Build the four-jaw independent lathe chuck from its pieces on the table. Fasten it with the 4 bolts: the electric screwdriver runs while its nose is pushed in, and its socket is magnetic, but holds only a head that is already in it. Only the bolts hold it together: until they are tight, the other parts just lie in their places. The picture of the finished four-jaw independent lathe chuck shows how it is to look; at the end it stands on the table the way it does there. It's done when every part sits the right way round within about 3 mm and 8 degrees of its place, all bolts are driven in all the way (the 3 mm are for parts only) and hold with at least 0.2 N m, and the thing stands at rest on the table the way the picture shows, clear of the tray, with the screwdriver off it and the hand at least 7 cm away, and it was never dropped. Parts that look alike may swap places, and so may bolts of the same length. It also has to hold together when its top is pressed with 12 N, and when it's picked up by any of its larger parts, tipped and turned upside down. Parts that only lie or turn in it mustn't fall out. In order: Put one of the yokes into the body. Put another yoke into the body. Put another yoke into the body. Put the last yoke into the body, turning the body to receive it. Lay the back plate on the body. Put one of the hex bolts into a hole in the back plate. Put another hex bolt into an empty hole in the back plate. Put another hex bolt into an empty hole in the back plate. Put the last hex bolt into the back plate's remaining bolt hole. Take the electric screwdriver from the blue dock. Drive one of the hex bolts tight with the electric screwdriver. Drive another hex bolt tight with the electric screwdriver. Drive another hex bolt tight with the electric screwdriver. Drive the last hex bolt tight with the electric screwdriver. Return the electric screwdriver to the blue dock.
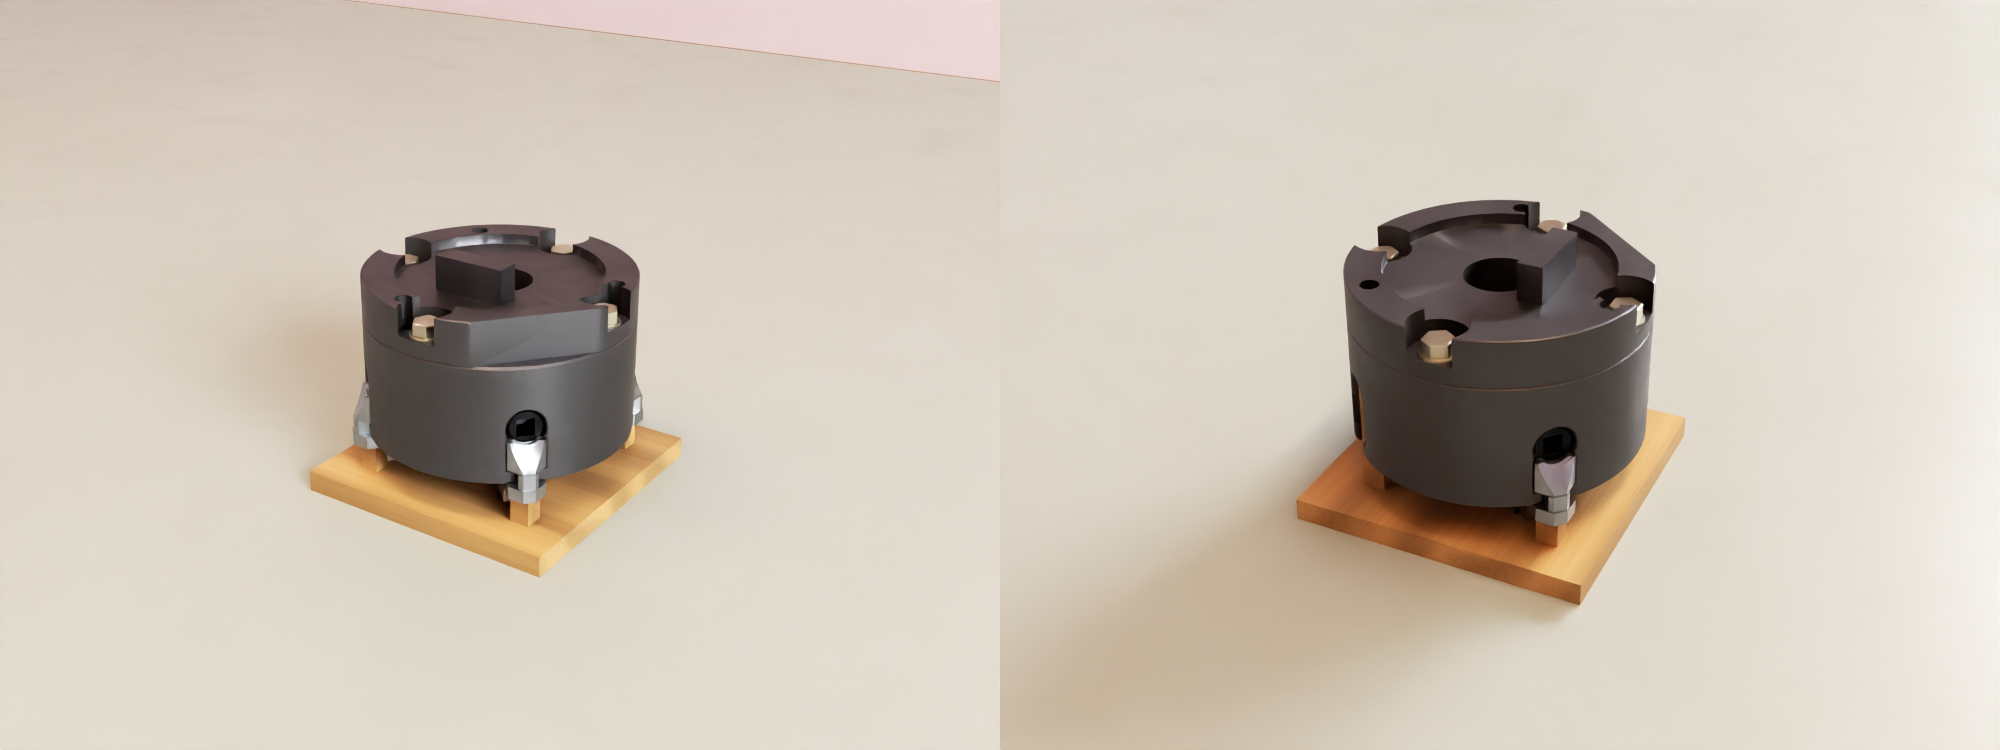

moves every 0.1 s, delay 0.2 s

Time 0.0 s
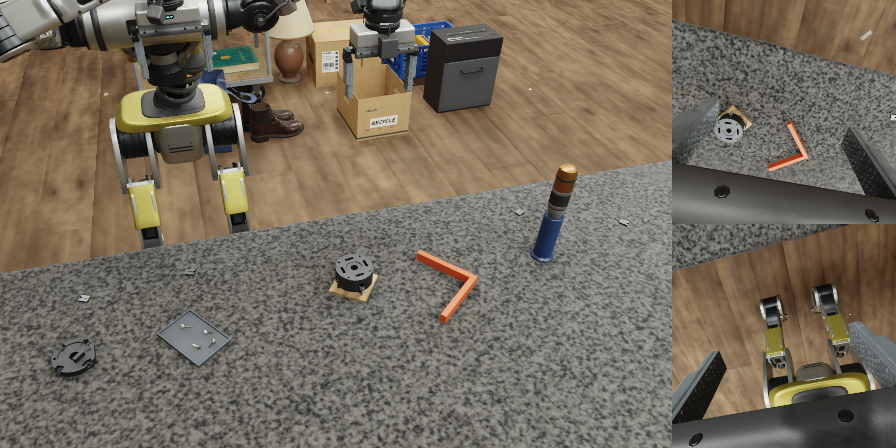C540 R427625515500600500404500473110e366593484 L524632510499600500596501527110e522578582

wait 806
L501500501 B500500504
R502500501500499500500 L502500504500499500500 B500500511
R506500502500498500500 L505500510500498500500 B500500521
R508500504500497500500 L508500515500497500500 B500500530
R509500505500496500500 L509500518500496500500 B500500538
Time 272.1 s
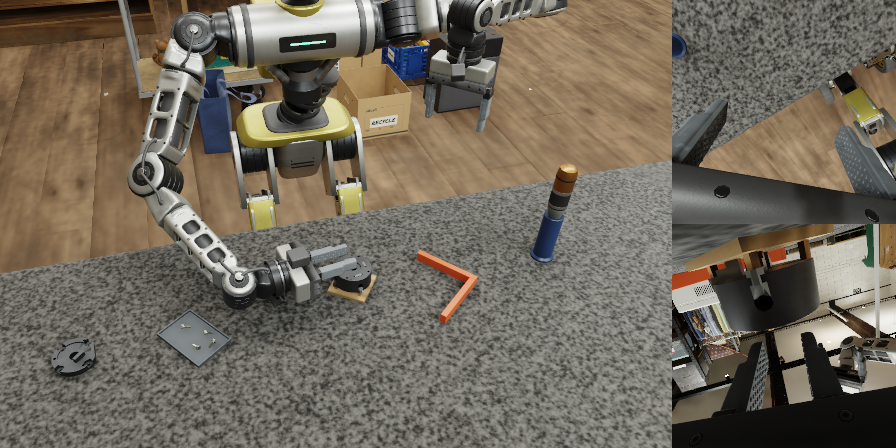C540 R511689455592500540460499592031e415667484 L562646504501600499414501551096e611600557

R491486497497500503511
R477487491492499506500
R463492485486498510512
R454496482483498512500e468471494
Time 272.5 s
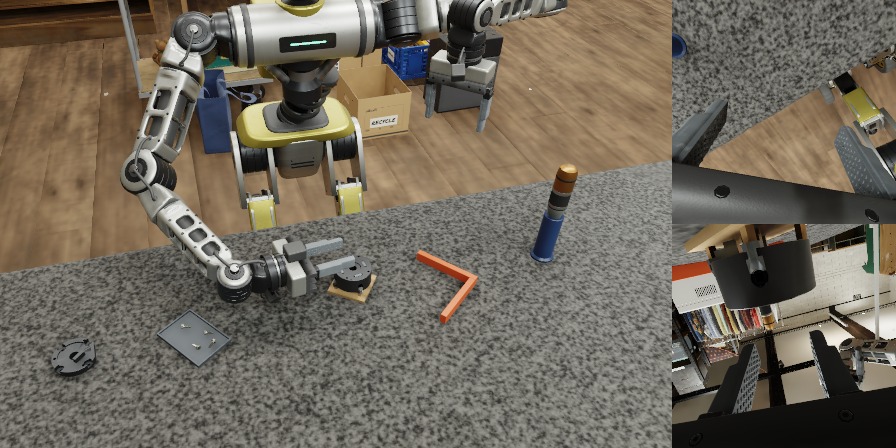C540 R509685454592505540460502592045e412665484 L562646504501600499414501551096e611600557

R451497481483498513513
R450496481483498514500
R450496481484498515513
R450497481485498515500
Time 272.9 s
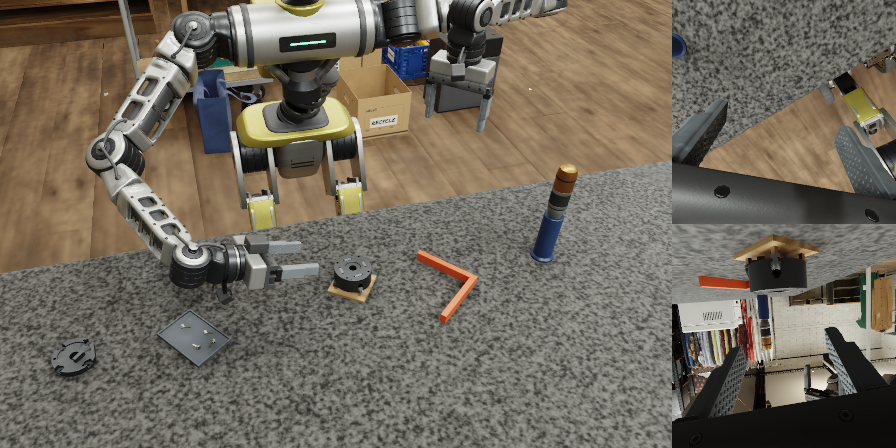C540 R489683446587531538456516588070e400654482 L562646504501600499414501551096e611600557

R450498481485498516512
R449499481486498516500
R447500481487498517505
R447503480488498517500
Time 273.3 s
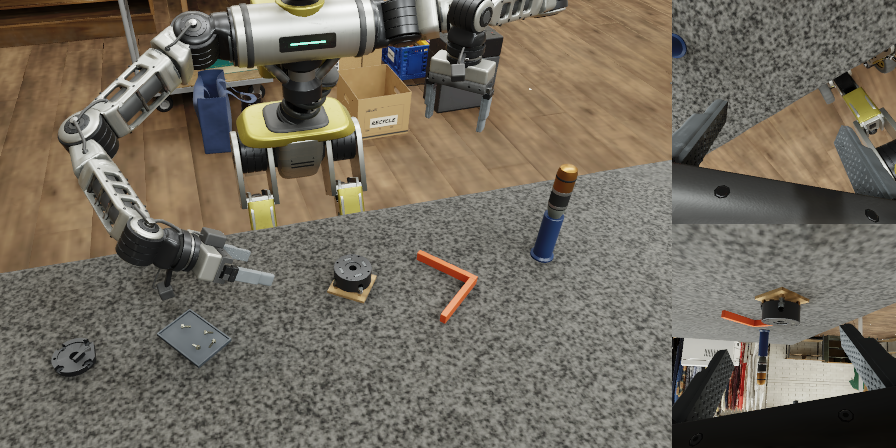C540 R464682437574561529448525581095e388641483 L562646504501600499414501551096e611600557

R448504479488498517500
R447505479489499517500
R445506479490500518500
R445509479492500518500e496487500
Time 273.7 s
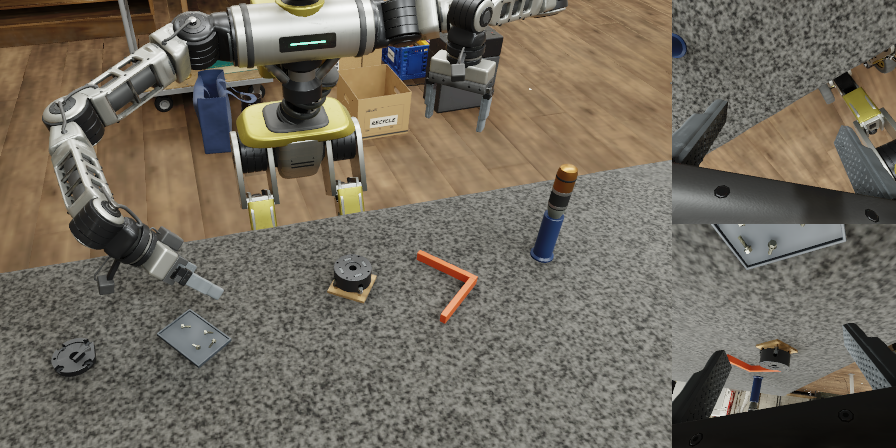C540 R441684428555581517440525576100e383634485 L562646504501600499414501551096e611600557

R446511478493500518500
R448511479493500518500
R449510482494501518500
R447510483495501518500
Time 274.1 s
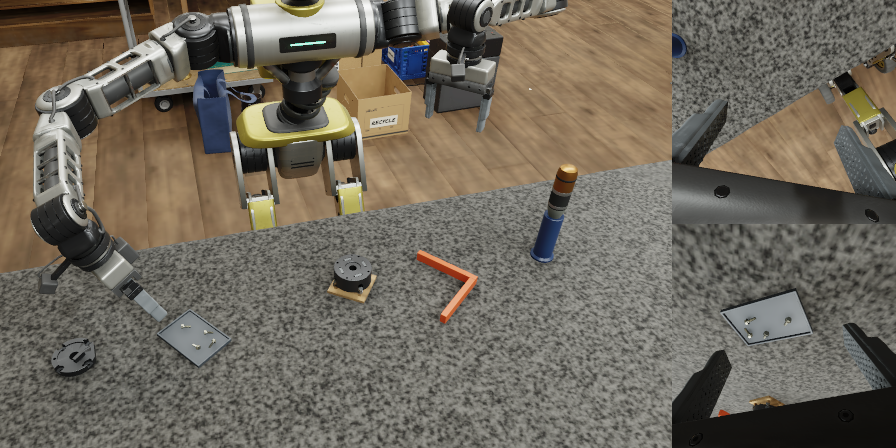C540 R417688419532594508434516573100e382630485 L562646504501600499414501551096e611600557

R447512482495502518500
R453515482496502516500
R462517484497502513500
R478518490499501508500
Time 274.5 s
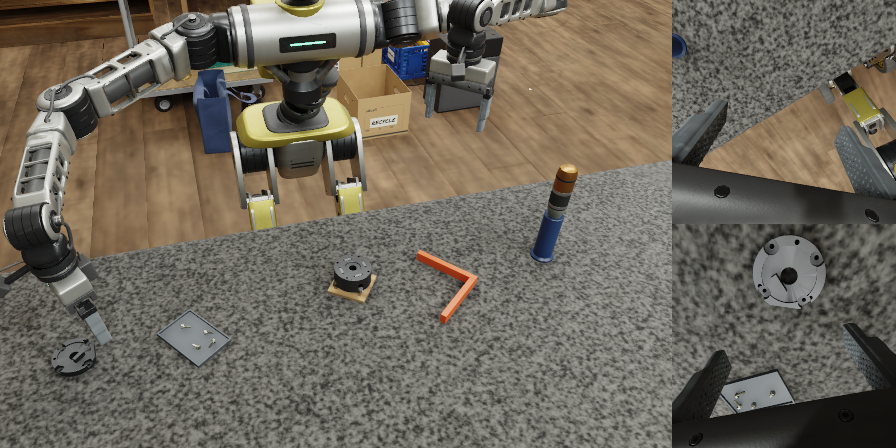C540 R395693412507600501433504574100e384630483 L562646504501600499414501551096e611600557

R492518496
R499512499
R501505500
hold
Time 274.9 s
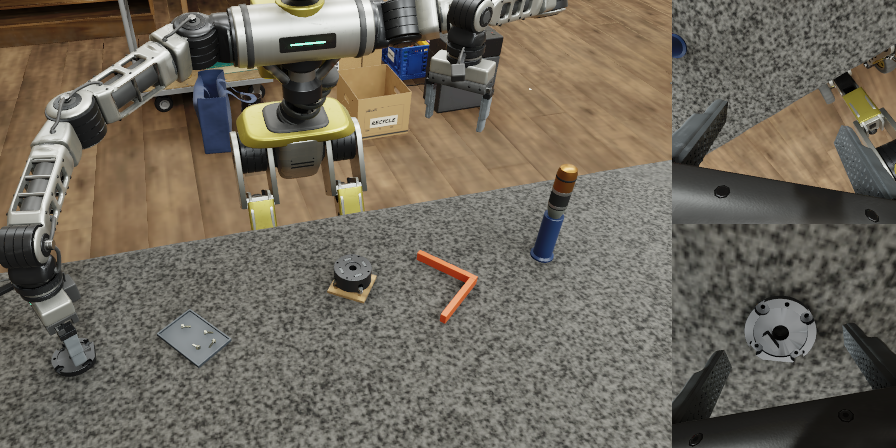C540 R389699410500600500434500575100e388632480 L562646504501600499414501551096e611600557

hold
hold
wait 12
R500502500500500500495
R501508500
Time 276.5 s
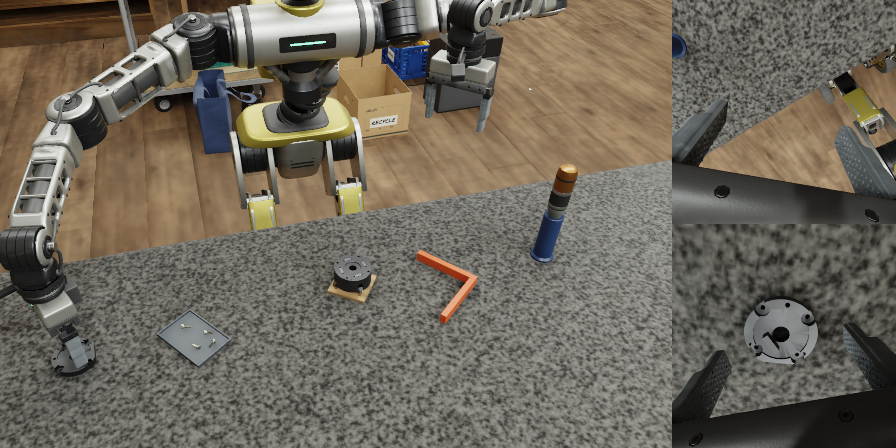C540 R389700409500600500434500575100e388632480 L562646504501600499414501551096e611600557

R502514500500500500494
R502518499
R501518499
R501513499
